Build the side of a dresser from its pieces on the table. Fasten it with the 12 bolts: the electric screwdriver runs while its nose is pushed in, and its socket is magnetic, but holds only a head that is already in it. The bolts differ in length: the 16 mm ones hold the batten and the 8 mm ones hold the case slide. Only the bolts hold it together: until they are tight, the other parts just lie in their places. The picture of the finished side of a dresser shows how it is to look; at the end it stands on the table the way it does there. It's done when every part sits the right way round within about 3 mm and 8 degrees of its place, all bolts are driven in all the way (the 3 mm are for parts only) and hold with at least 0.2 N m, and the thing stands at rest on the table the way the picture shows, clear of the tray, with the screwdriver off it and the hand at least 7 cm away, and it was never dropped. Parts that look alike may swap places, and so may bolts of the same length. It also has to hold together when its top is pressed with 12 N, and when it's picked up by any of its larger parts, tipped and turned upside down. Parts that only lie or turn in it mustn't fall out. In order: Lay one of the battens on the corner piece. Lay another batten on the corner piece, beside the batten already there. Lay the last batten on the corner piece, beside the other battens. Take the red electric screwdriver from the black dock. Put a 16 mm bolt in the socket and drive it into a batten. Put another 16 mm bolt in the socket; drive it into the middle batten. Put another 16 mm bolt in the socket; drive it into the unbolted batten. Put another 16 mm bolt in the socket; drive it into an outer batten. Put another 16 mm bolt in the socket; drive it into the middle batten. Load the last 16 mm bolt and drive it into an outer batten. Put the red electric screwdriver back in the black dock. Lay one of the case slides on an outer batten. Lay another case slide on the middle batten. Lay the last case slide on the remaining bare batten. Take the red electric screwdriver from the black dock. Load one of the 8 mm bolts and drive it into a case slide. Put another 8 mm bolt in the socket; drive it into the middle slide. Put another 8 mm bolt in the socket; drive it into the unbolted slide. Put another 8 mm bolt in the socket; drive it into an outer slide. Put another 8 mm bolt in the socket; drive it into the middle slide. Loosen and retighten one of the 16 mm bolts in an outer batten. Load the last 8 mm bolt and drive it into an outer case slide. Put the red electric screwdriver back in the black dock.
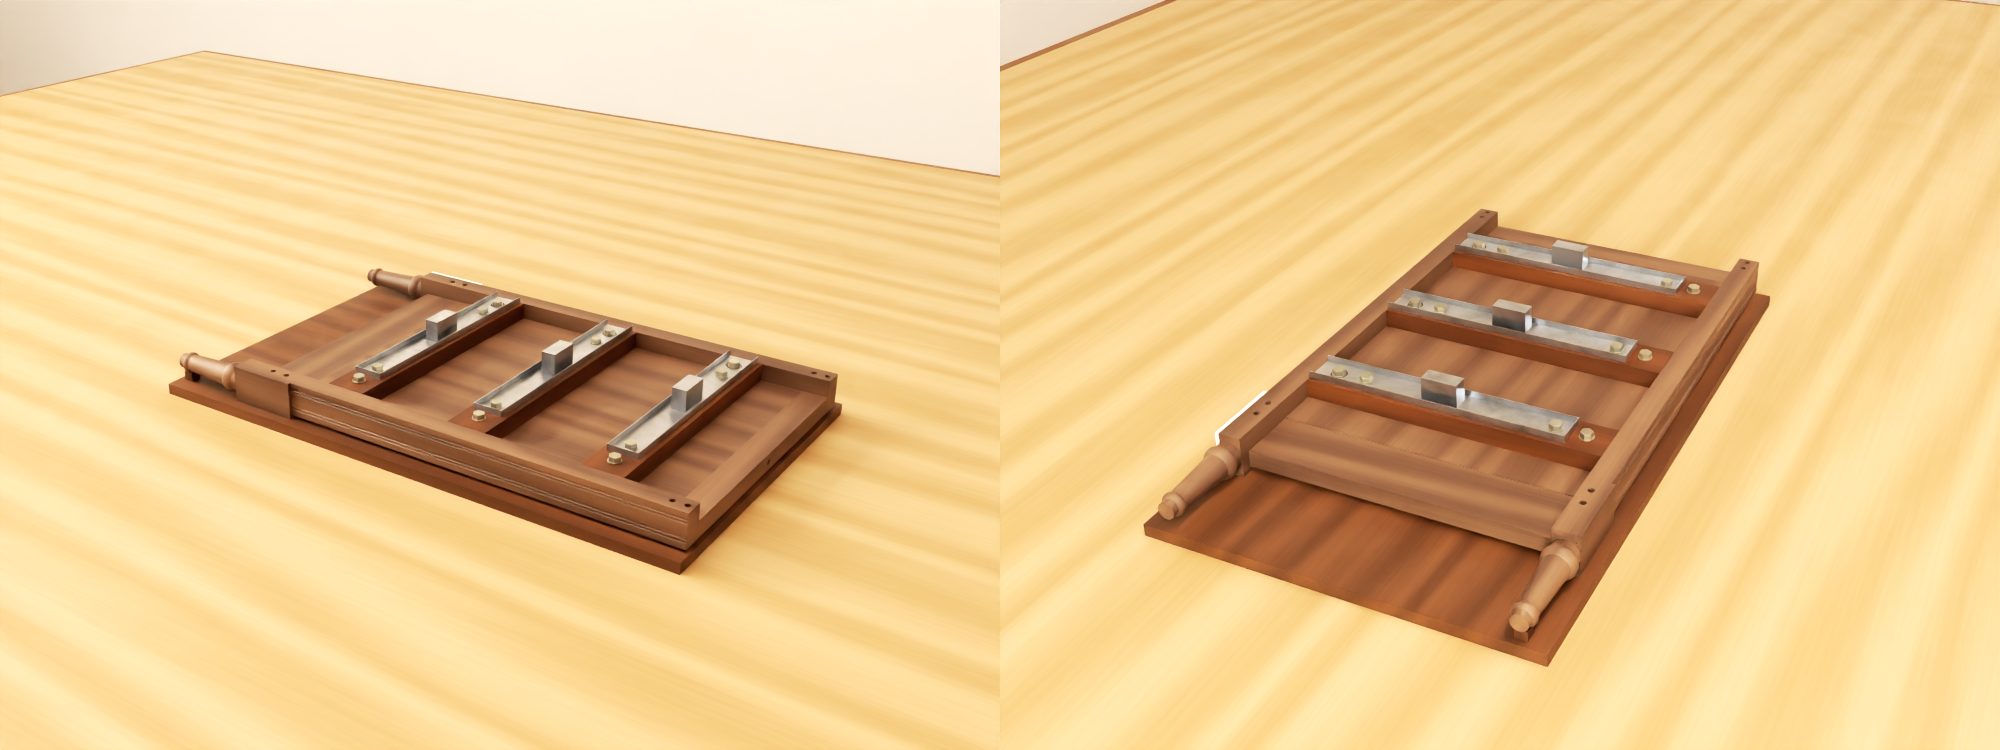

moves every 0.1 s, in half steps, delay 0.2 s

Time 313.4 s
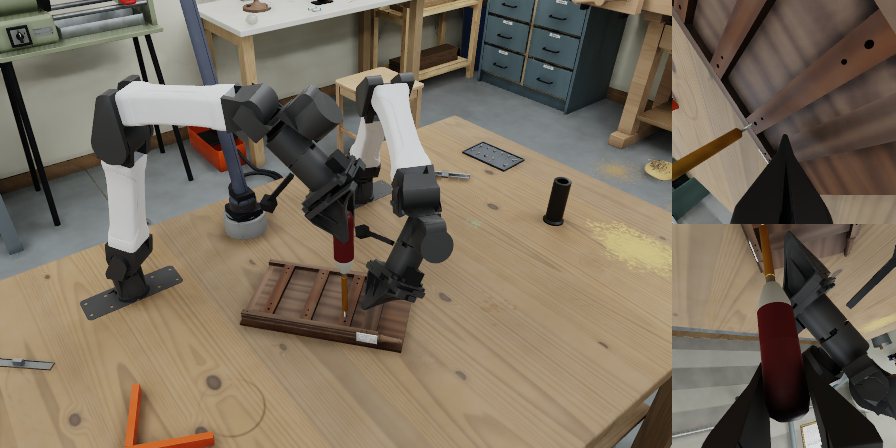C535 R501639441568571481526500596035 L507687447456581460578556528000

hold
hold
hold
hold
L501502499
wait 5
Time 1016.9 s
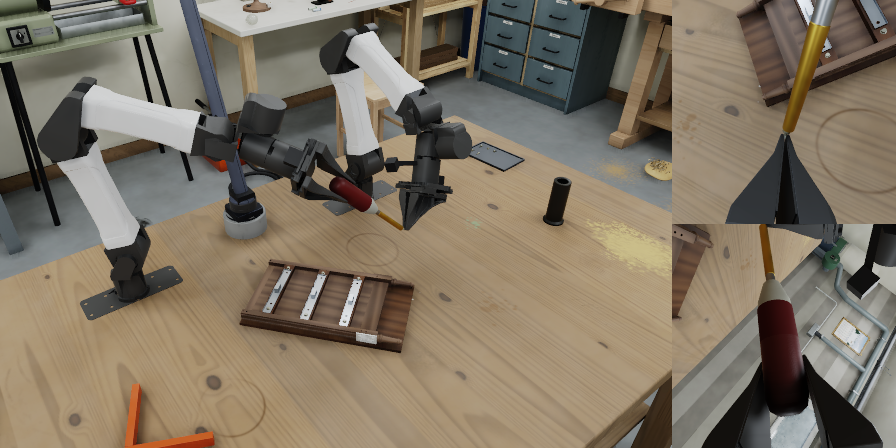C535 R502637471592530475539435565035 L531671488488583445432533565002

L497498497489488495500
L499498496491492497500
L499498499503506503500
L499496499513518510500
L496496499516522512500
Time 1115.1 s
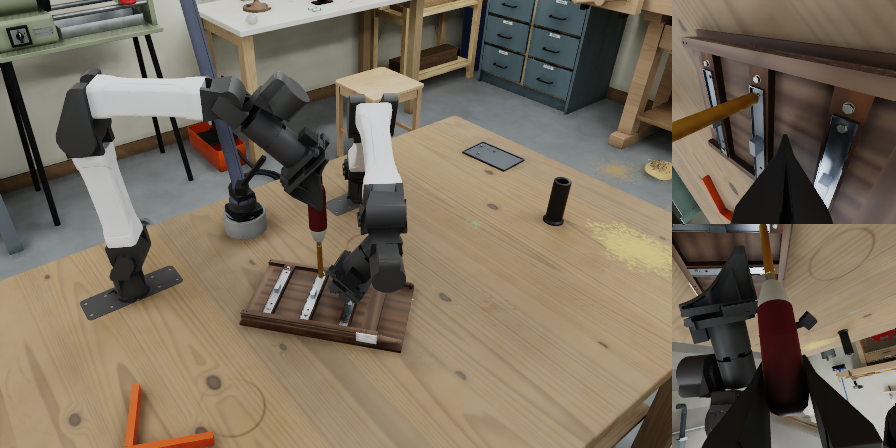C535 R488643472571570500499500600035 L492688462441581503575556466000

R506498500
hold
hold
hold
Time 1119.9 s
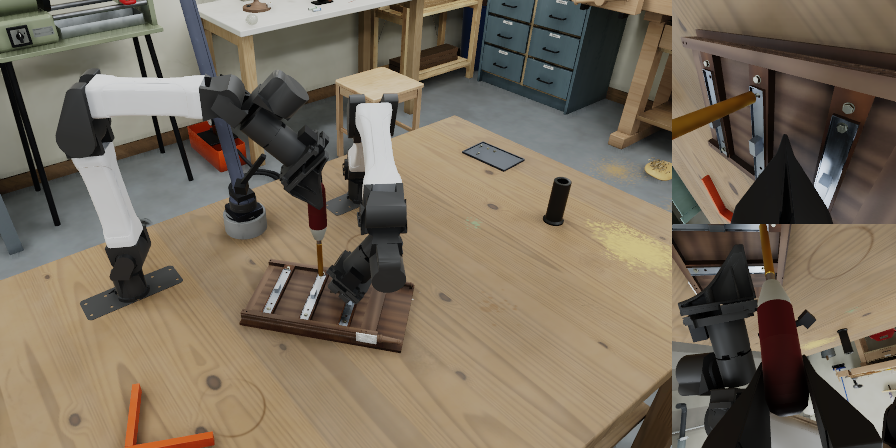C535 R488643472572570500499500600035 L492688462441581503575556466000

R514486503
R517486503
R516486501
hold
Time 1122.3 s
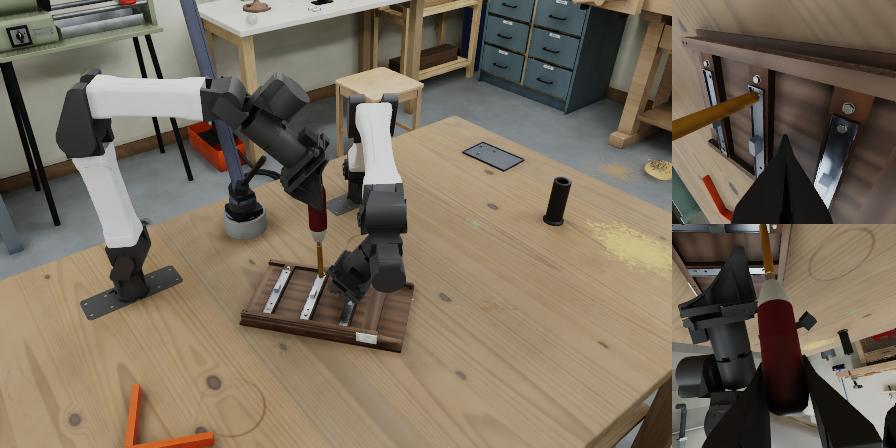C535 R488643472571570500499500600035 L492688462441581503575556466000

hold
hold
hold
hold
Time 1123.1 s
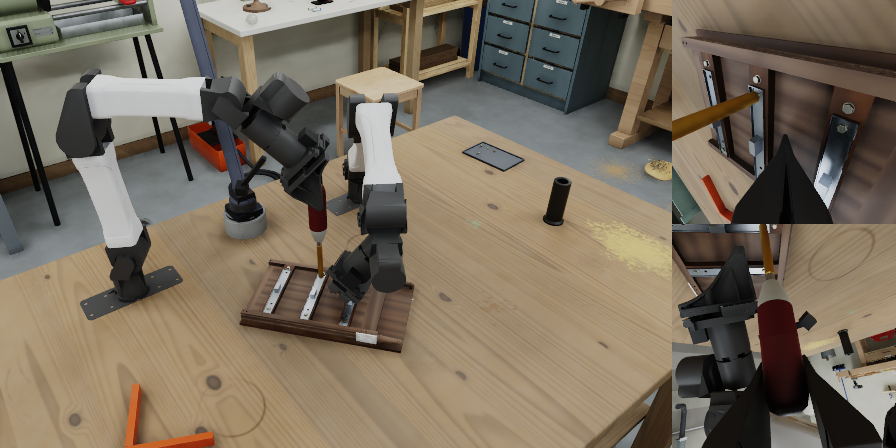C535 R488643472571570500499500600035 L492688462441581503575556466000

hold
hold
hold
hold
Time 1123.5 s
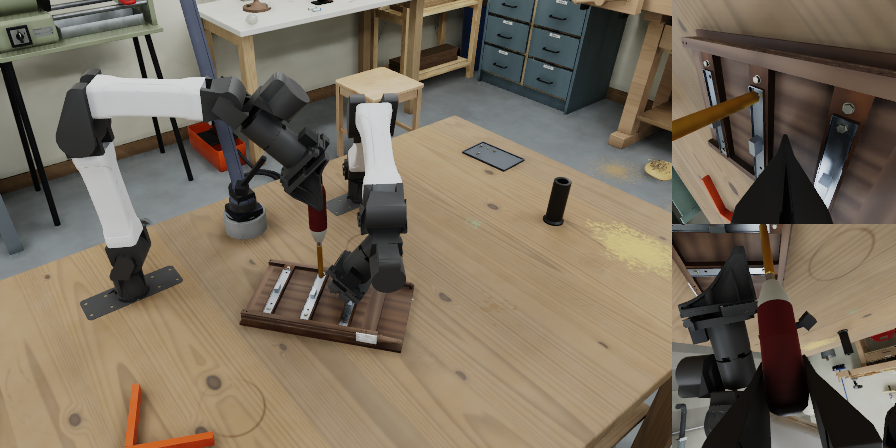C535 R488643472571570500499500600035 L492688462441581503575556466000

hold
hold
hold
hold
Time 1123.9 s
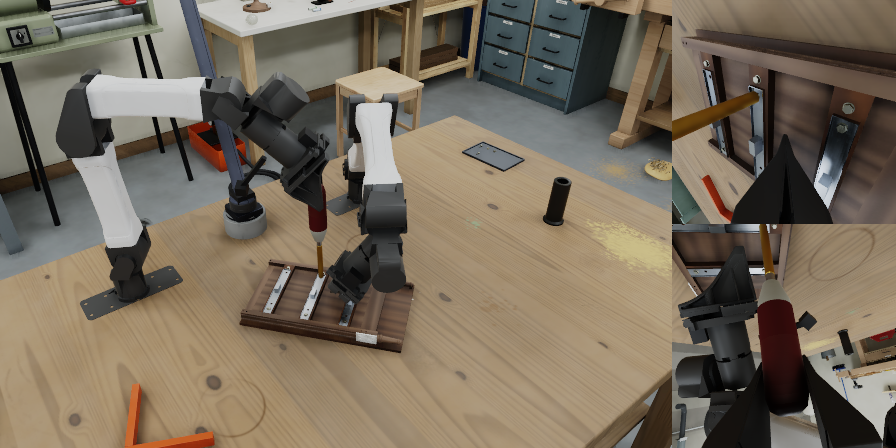C535 R488643472571570500499500600035 L492688462441581503575556466000

hold
hold
hold
hold
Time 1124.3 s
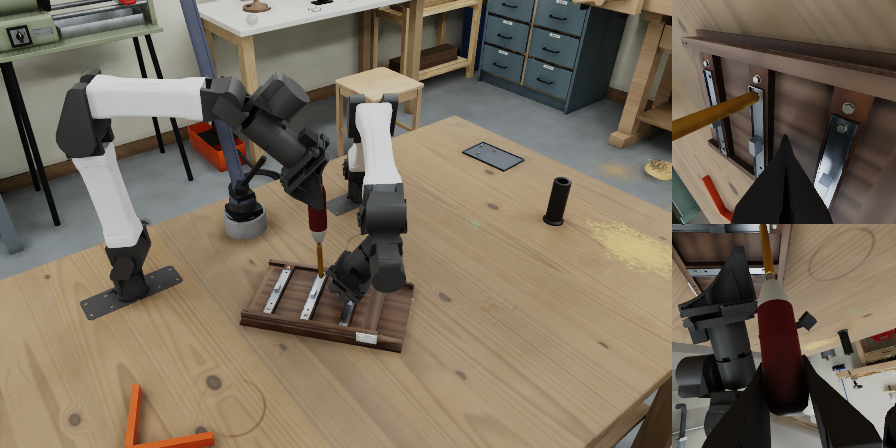C535 R488643472571570500499500600035 L492688462441581503575556466000

hold
hold
hold
hold
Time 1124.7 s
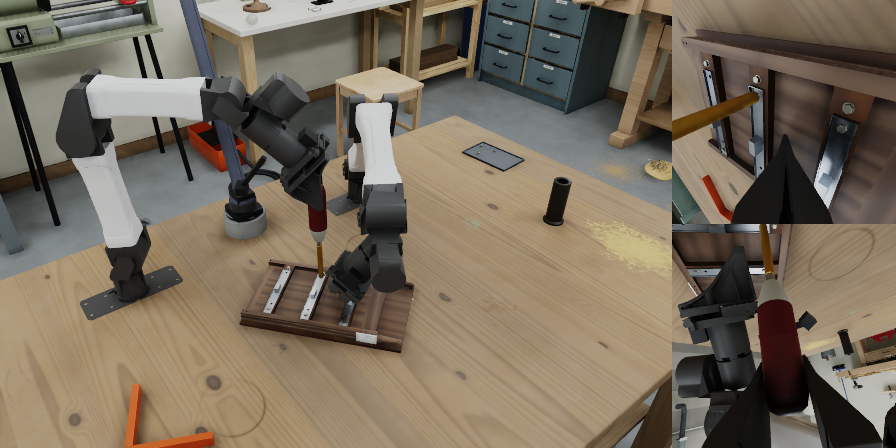C535 R488643472571570500499500600035 L492688462441581503575556466000

hold
hold
hold
hold
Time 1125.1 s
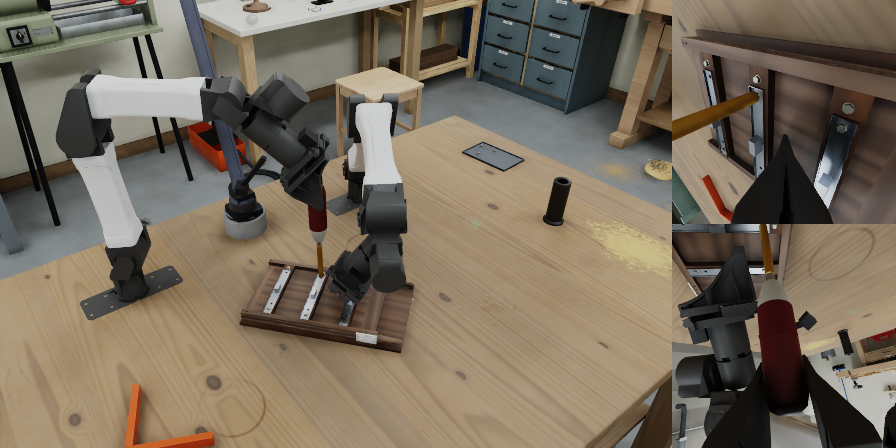C535 R488643472571570500499500600035 L492688462441581503575556466000

hold
hold
hold
R504498501 L499504499
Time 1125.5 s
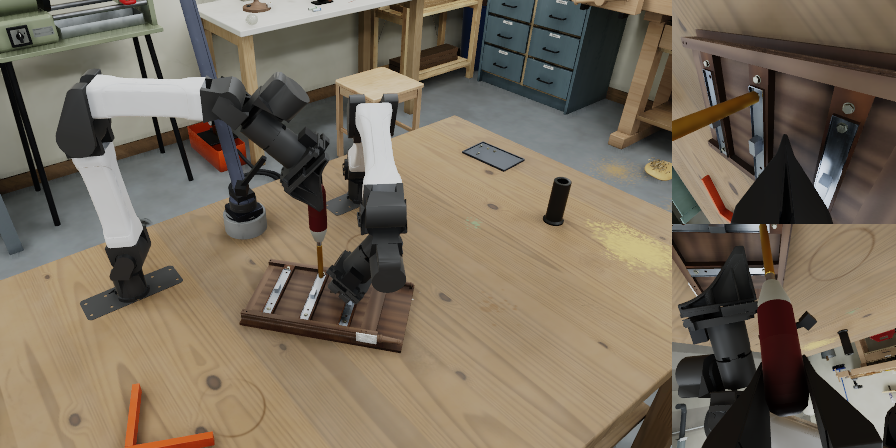C535 R488643472572570500499500600035 L492688462441581503575556466000

R503502500500500500500 L499506499
R499506499500500503500 L500508497
R496510501 L501508496500500497500
R492514500500498506500 L503508497
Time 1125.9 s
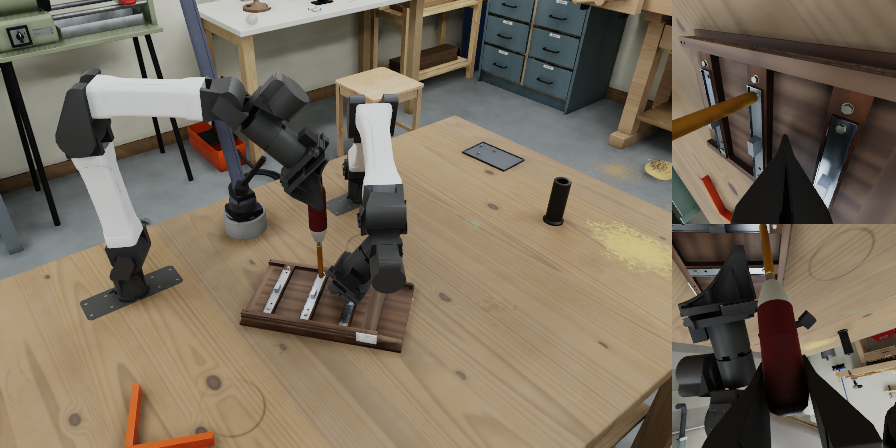C535 R488643472572570500499500600035 L492689462441581503575556466000

R489520497500500508500 L504510499499500496500
R484524499499500513500
R480528500500500514500
R479528499499500516500
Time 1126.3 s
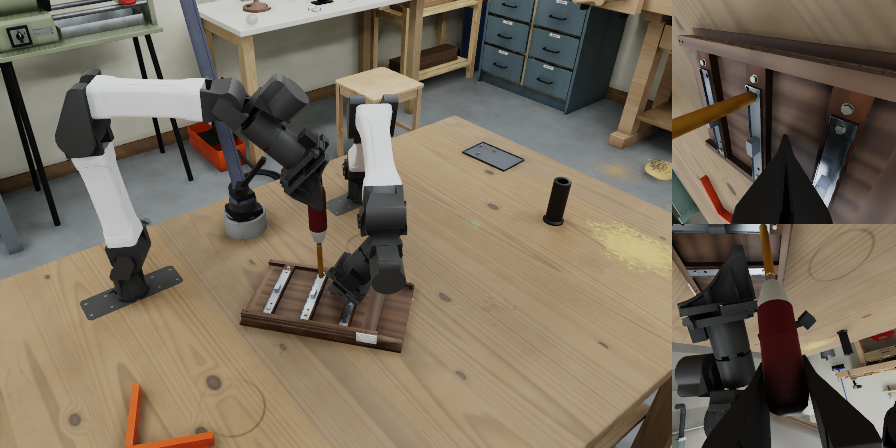C535 R488644472572570501499500600035 L492689461441581503576556466000

R477530500
R476528499500500517500
R476528499
hold
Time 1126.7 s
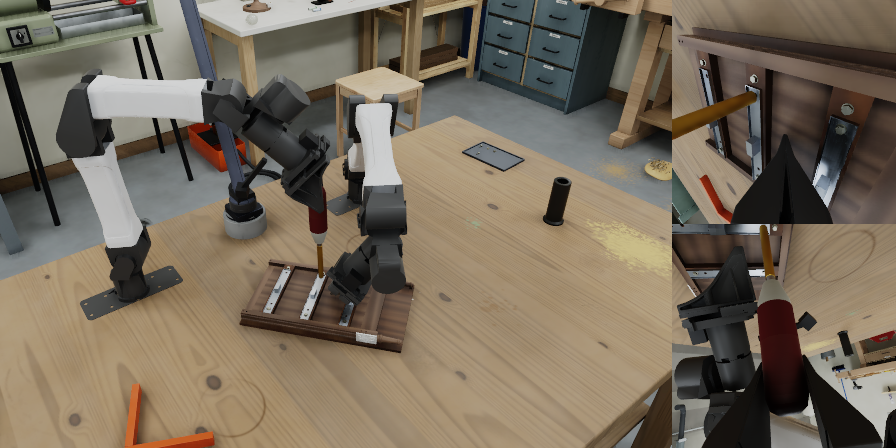C535 R489645472571570501499500600035 L492689461441581502576556466000

R475528500
R475530500
hold
hold
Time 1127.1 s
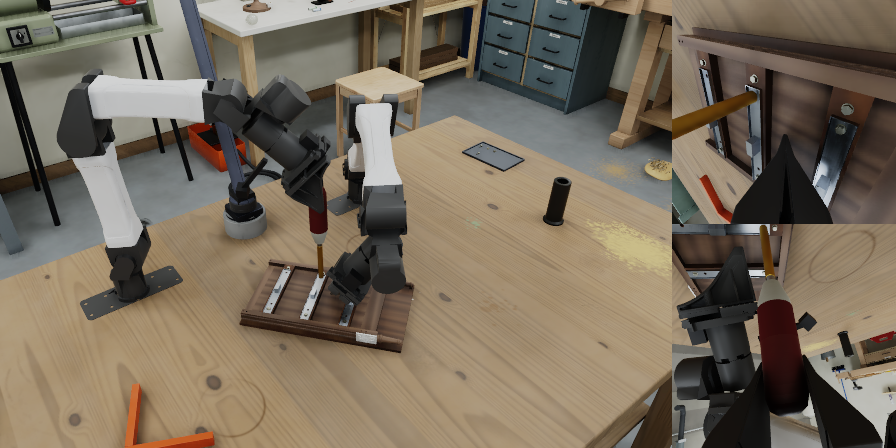C535 R489645472571570501499500600035 L492689461441581502576556466000

hold
hold
hold
hold
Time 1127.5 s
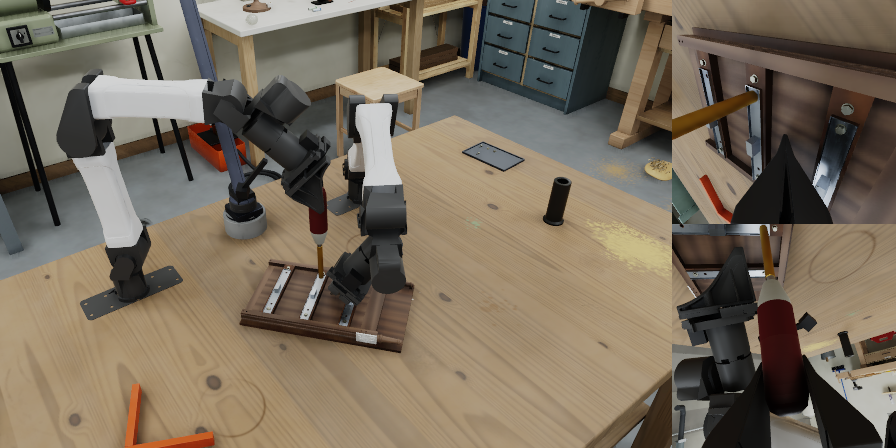C535 R489645472571570501499500600035 L492689461441581502576556466000

R473528499
hold
hold
hold
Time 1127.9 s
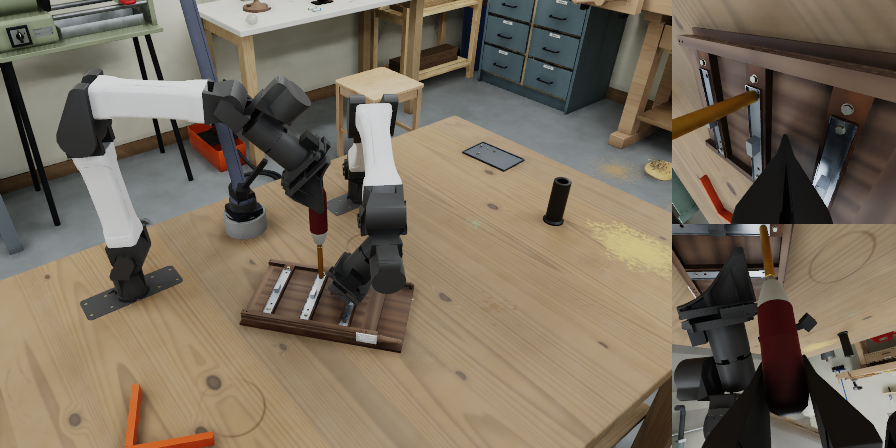C535 R489645472571570501499500600035 L492689461441581502576556466000

R473530502
R472530500
hold
hold
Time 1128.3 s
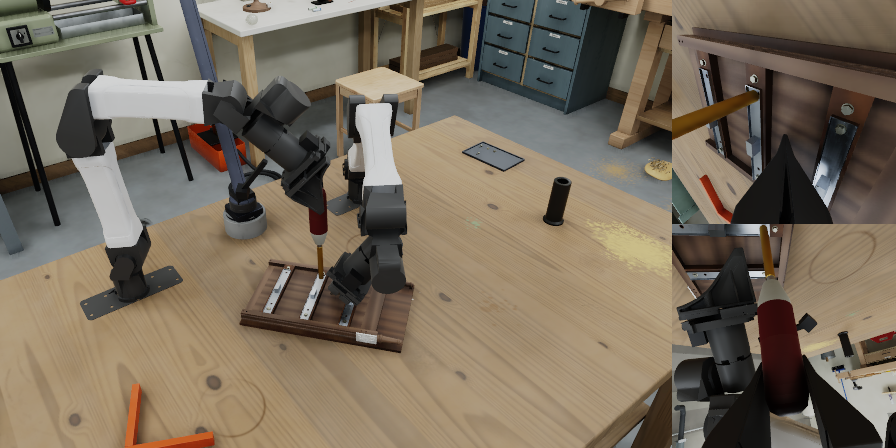C535 R489645472571570501499500600035 L492689461441581502576556466000

hold
hold
hold
hold
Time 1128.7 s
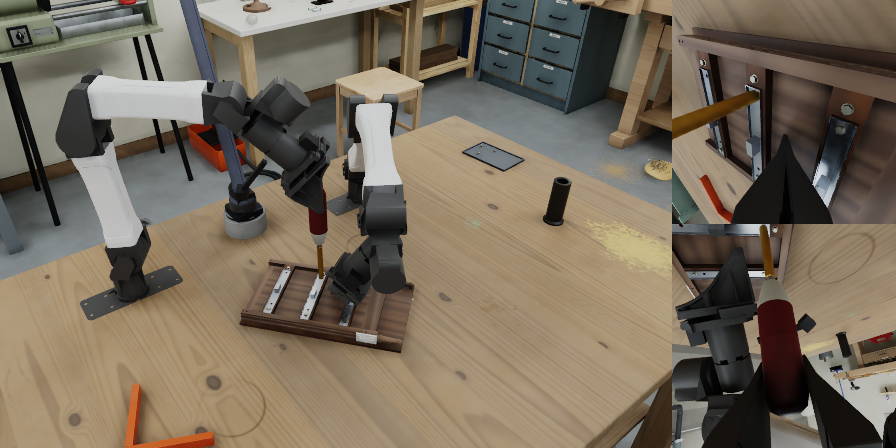C535 R488645472571570501497501600035 L492689461441581502576556466000

hold
hold
hold
hold
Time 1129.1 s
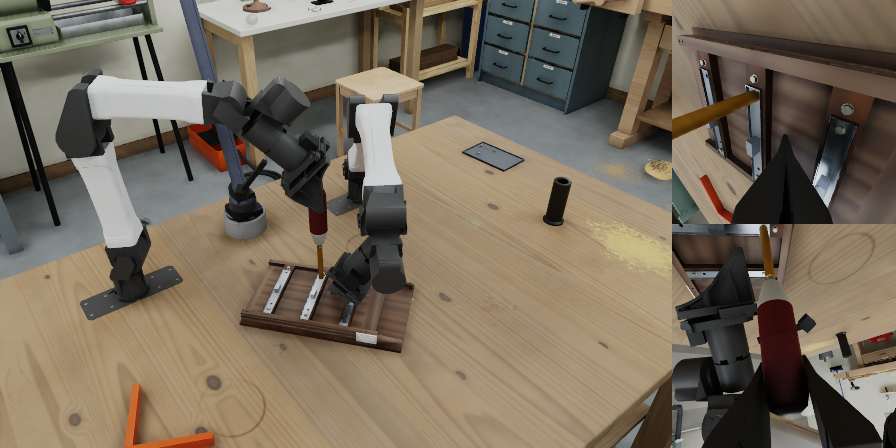C535 R488645472571570501497501600035 L492689461441581502576556466000

hold
hold
hold
hold
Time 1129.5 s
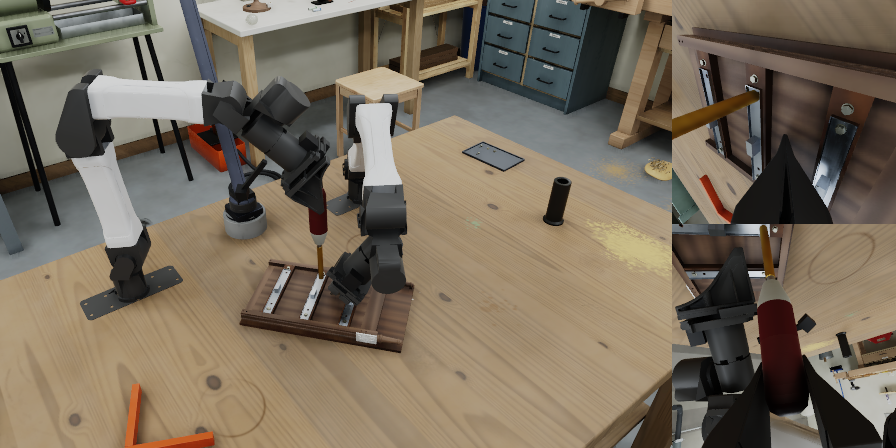C535 R488645472571570501497501600035 L492689461441581502576556466000

R476524499
R482518499502502513500
R492508500502502507500
R501496501501502501500
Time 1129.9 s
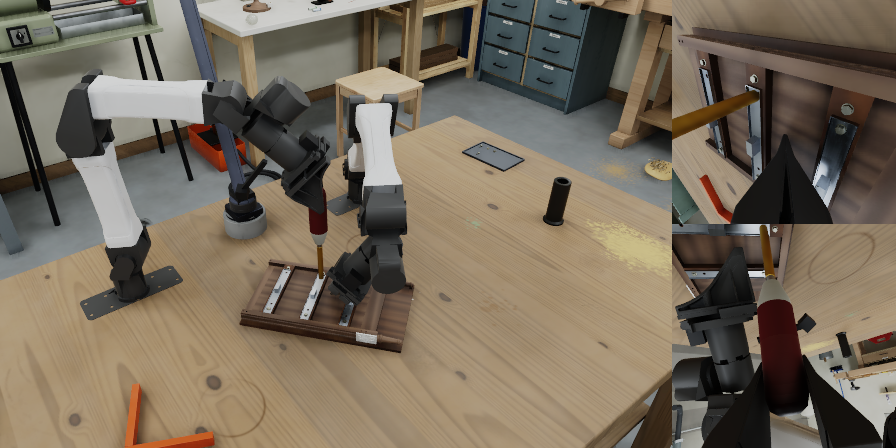C535 R489645472571570501497501600035 L492689461441581502576556466000

R508486500501502496500
R514476497501502493500
R516466498501502490500
R514452500
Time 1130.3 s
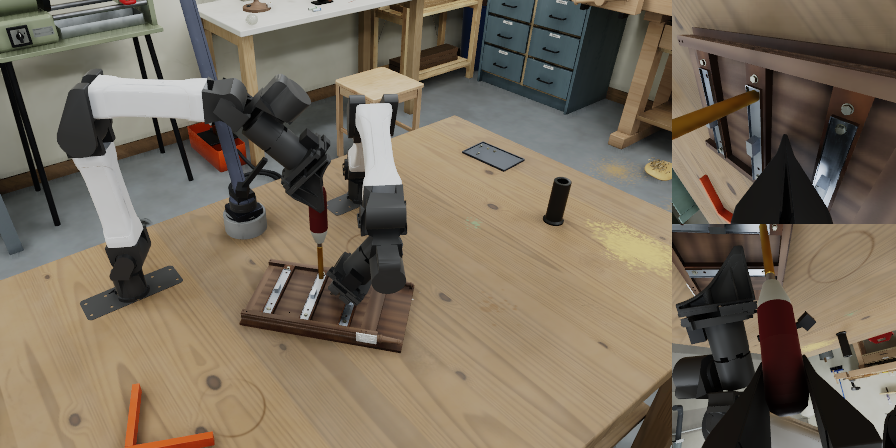C535 R489644472571570501498501600035 L492689461441581502576556466000

R514448500
R513450501
R513458501
hold
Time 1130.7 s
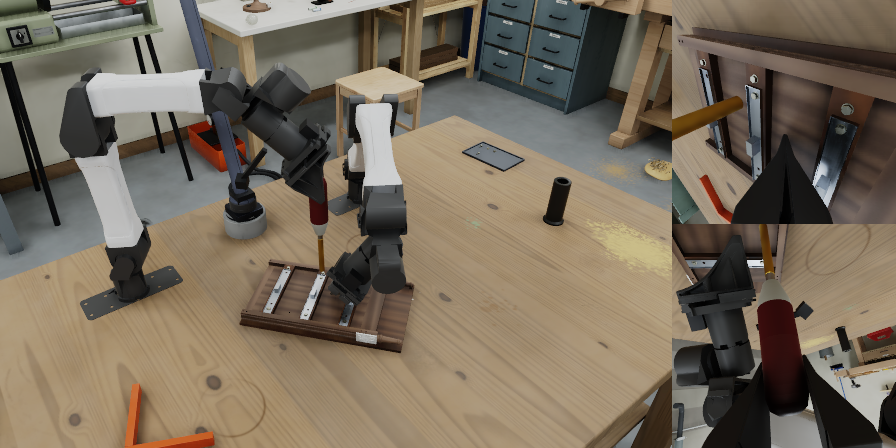C535 R489639472571570501498500600035 L492689461441581502576556466000

hold
hold
hold
hold
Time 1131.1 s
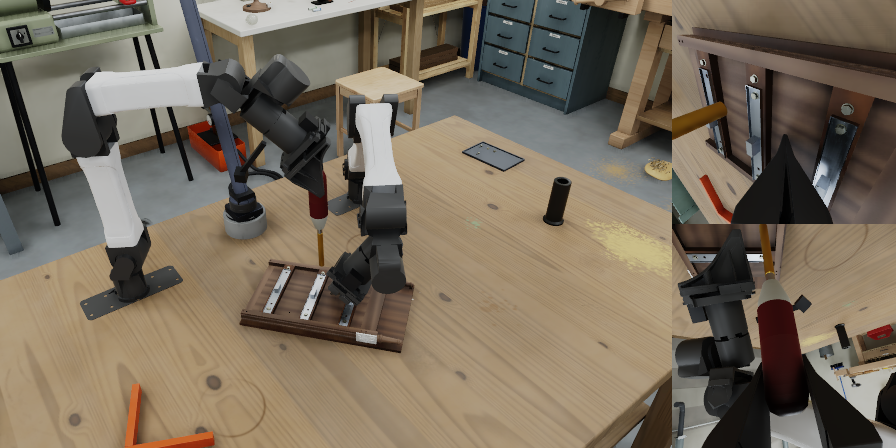C535 R489636472571570501498500600035 L492689461441581502576556466000

hold
hold
hold
hold
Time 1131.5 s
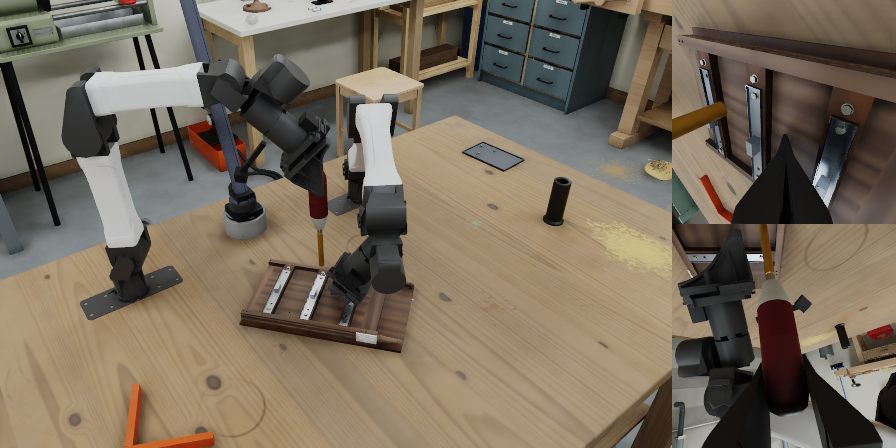C535 R489636472571570501498500600035 L492689461441581502576556466000

hold
hold
hold
hold
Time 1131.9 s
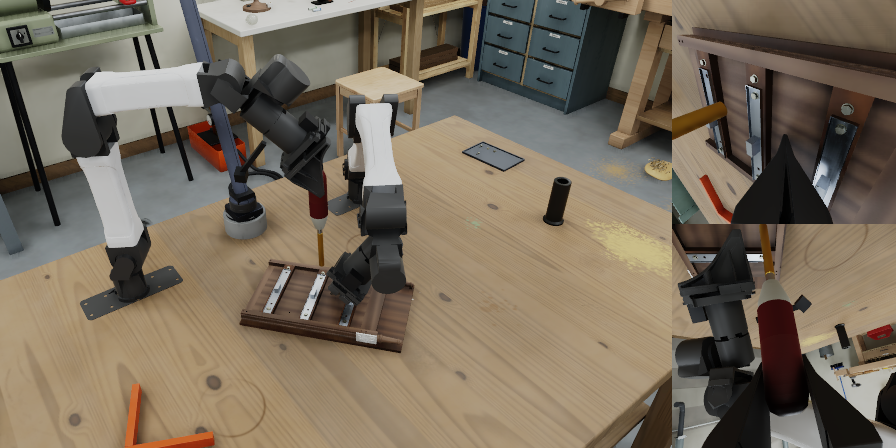C535 R489636472571570501498500600035 L492689461441581502576556466000

hold
hold
hold
hold
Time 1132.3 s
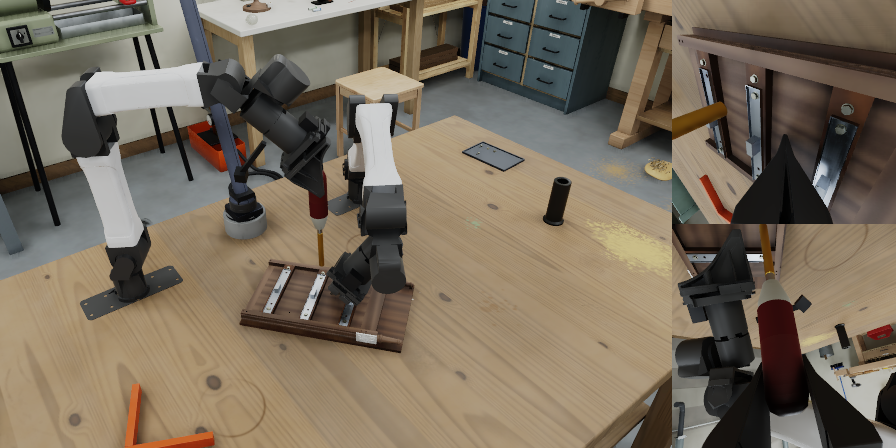C535 R489636472571570501498500600035 L492689461441581502576556466000

hold
hold
hold
hold
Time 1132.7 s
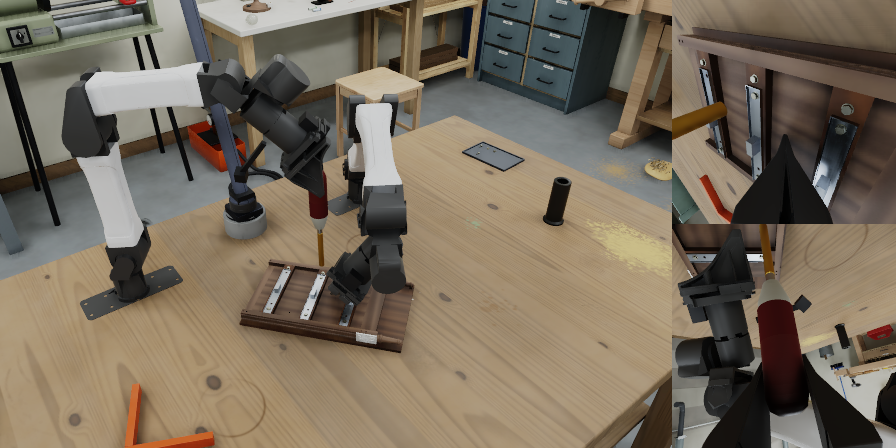C535 R489636472571570501498500600035 L492689461441581502576556466000

hold
hold
hold
hold
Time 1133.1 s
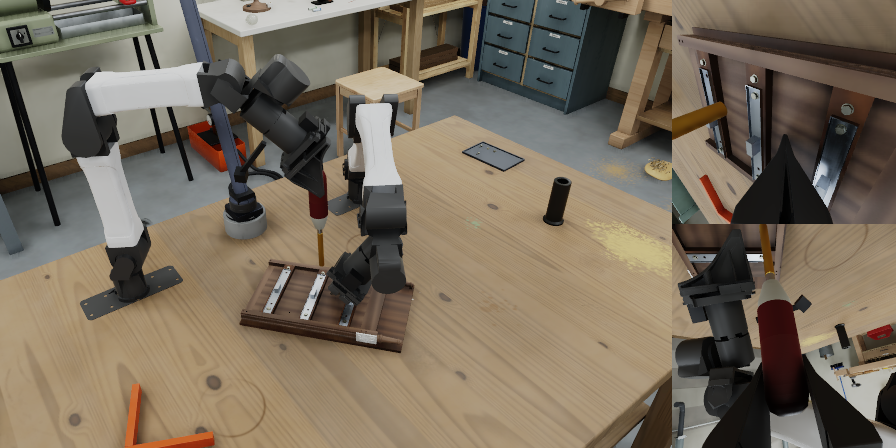C535 R489636472571570501498500600035 L492689461441581502576556466000

hold
hold
hold
hold
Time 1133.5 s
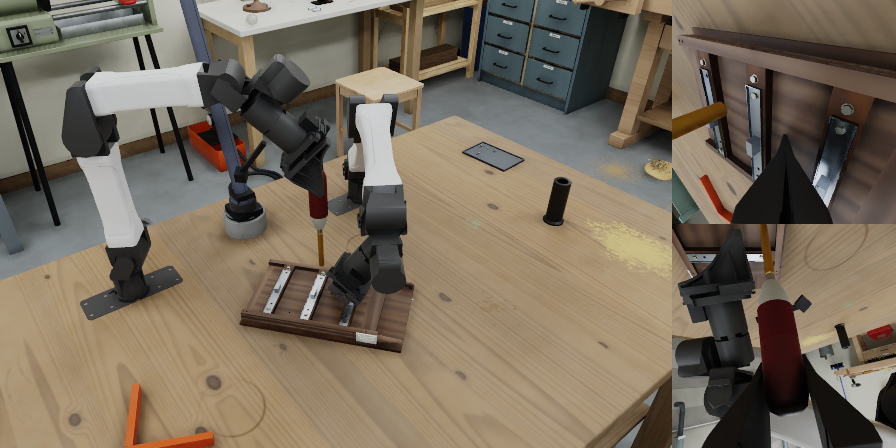C535 R489636472571570501498500600035 L492689461441581502576556466000

hold
hold
hold
hold
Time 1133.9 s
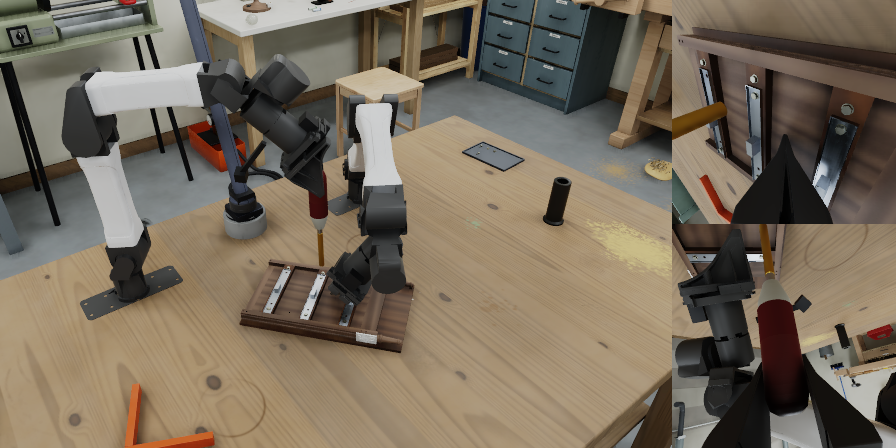C535 R489636472571570501498500600035 L492689461441581502576556466000

hold
hold
hold
hold
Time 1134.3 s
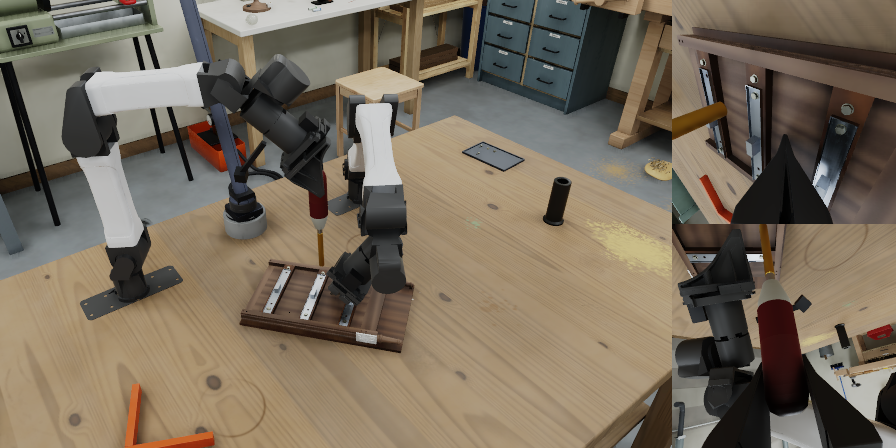C535 R489636472571570501498500600035 L492689461441581502576556466000

hold
hold
hold
hold
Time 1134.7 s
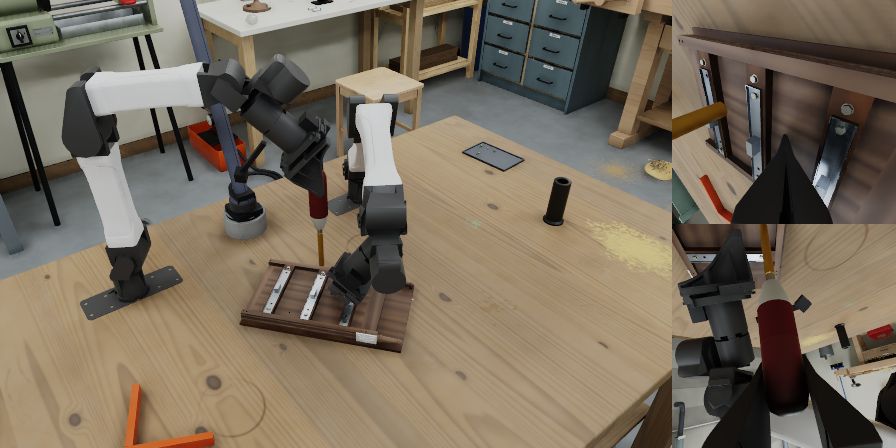C535 R489636472571570501498500600035 L492689461441581502576556466000

hold
hold
hold
hold
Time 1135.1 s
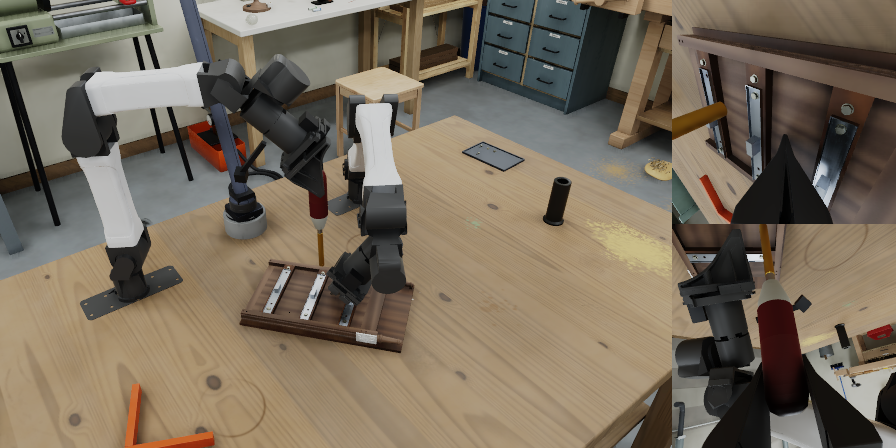C535 R489636472571570501498500600035 L492689461441581502576556466000

hold
hold
hold
hold
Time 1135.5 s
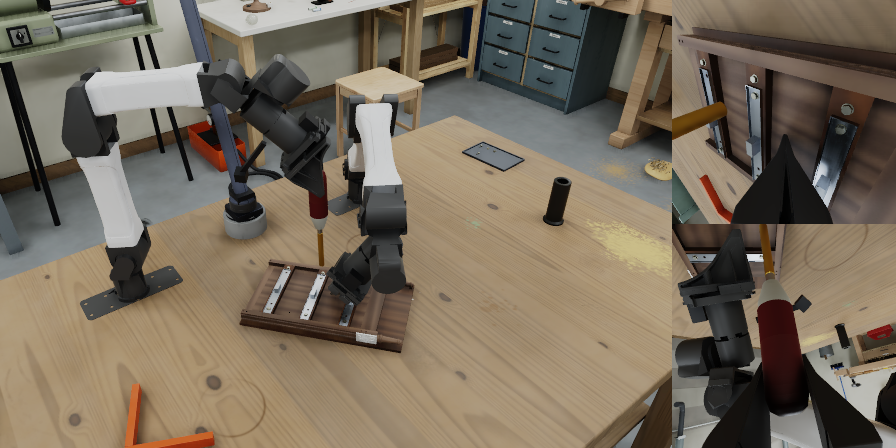C535 R489636472571570501498500600035 L492689461441581502576556466000

hold
hold
hold
hold
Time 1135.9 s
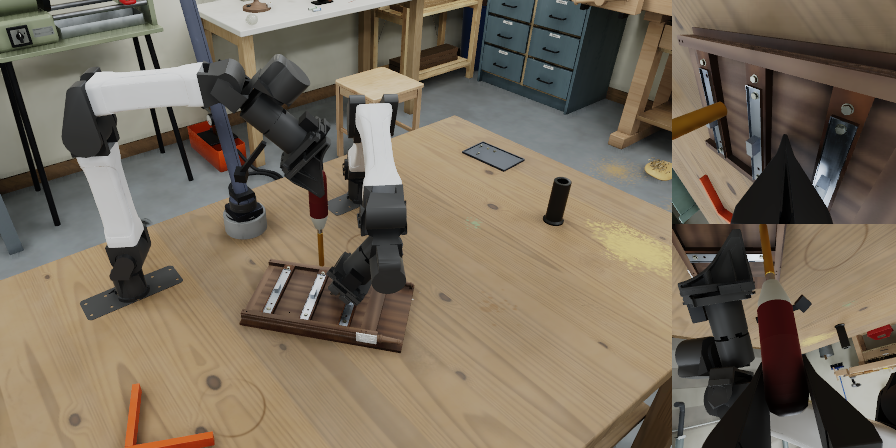C535 R489636472571570501498500600035 L492689461441581502576556466000

hold
hold
hold
hold
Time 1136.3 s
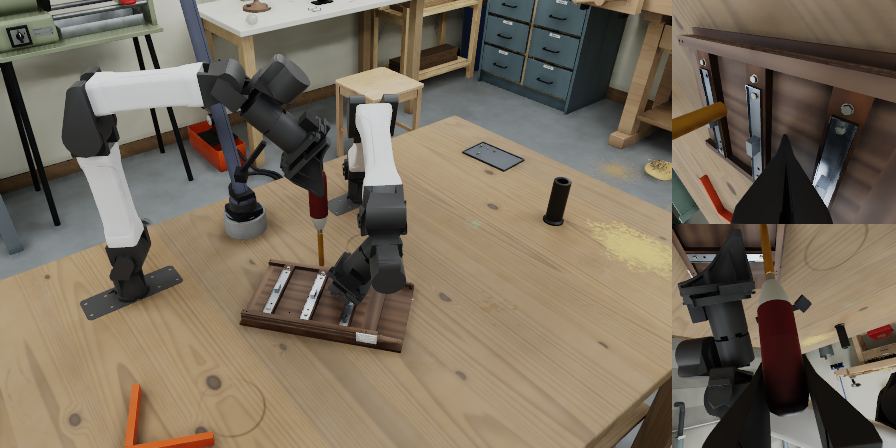C535 R489636472571570501498500600035 L492689461441581502576556466000

hold
hold
hold
hold
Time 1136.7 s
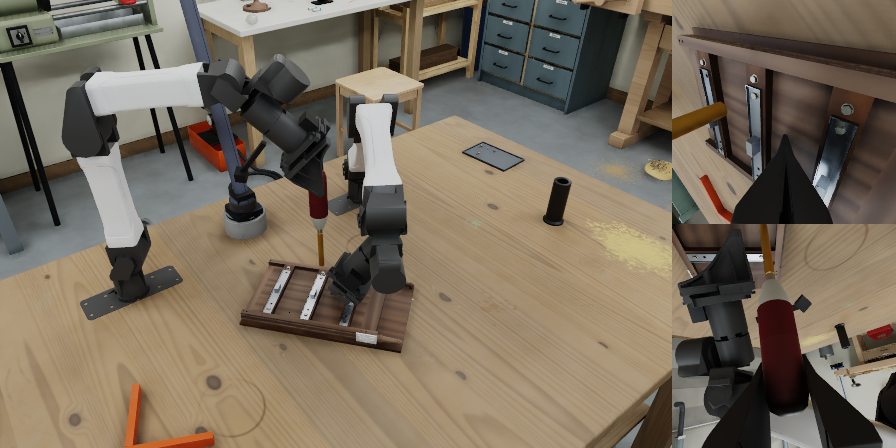C535 R489636472571570501498500600035 L492689461441581502576556466000

hold
hold
hold
hold
